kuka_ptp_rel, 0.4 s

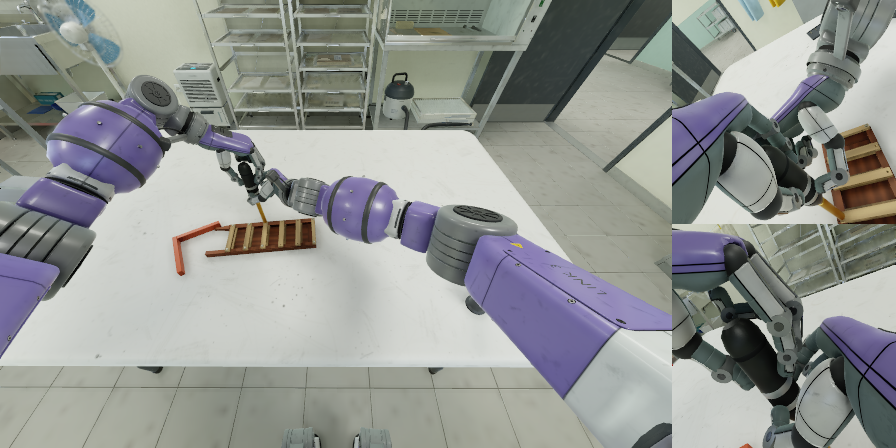R joints 89 3 -86 63 22 -18 118, 612 225 906, 2 87 -49, 100 -2 0, 15, tips 17 25 107, 18 65 107, 6 45 63, -10 43 56. L joints 87 36 -41 62 89 -82 -56, 611 217 952, 0 -7 -100, -36 93 -6, 22, tips 15 -25 124, 24 -62 125, 7 -61 125, -10 -43 56. Torso joints 430. Base. Head 0 50. Camera 163 0 1308, 64 0 -77, 0 -100 0

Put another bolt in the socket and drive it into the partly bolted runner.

R: PTP_REL {A1 -0.45, A2 -0.37, A3 0.05, A4 -0.96, A5 -0.25, A6 0.65, A7 -0.18}
R: GRIP(0.0)
L: PTP_REL {A1 -0.20, A2 -0.17, A3 -0.02, A4 -0.38, A5 -0.08, A6 0.23, A7 -0.38}
L: GRIP(6.8)
